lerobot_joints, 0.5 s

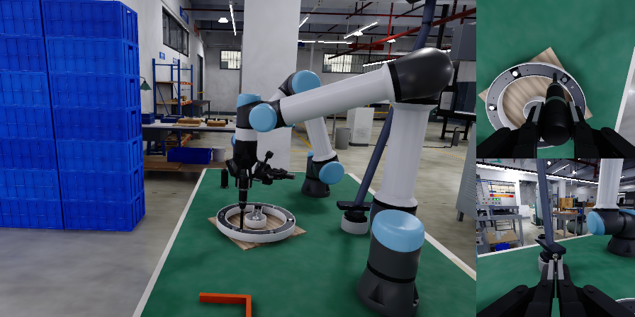R joints 6 21 116 46 54 0, 254 -122 175, -87 50 0, 50 87 0, 2. L joints 20 -1 110 110 90 -69, 451 132 223, 2 -1 -100, 100 0 2, 29. Camera 462 1150 542, 1 -97 -23, -100 -2 3
{"right_j1.pos": 6.2, "right_j2.pos": 21.1, "right_j3.pos": 115.7, "right_j4.pos": 46.5, "right_j5.pos": 54.0, "right_j6.pos": -0.3, "right_grip.pos": 2, "left_j1.pos": 20.5, "left_j2.pos": -1.2, "left_j3.pos": 110.1, "left_j4.pos": 110.0, "left_j5.pos": 90.2, "left_j6.pos": -69.3, "left_grip.pos": 34}

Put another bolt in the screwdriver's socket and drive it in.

{"right_j1.pos": 6.2, "right_j2.pos": 21.1, "right_j3.pos": 115.7, "right_j4.pos": 46.5, "right_j5.pos": 54.0, "right_j6.pos": -0.3, "right_grip.pos": 0, "left_j1.pos": 20.3, "left_j2.pos": -0.7, "left_j3.pos": 111.3, "left_j4.pos": 111.5, "left_j5.pos": 90.0, "left_j6.pos": -69.4, "left_grip.pos": 0}
